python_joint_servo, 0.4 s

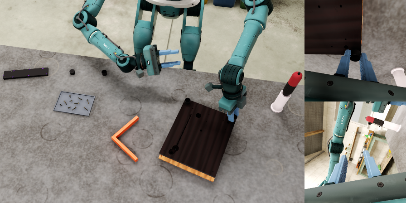R joints 55 24 -67 83 -13 44 -42, 474 87 924, -9 96 26, 47 27 -84, 35. L joints 106 26 -126 52 -77 74 -98, 641 328 834, 13 25 -96, -87 50 1, 21. Torso joints 254. Base. Camera 1261 121 1830, -53 -9 -84, -17 99 0
right.servo_j([0.963, 0.419, -1.174, 1.445, -0.220, 0.775, -0.737])
right.gripper.move(0.035)
left.servo_j([1.842, 0.453, -2.207, 0.913, -1.350, 1.289, -1.705])
left.gripper.move(0.021)
torso.move(0.254)
base.move(0.000, 0.000, 0.000)

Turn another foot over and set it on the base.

left.servo_j([1.832, 0.450, -2.207, 0.913, -1.353, 1.280, -1.700])
left.gripper.move(0.009)
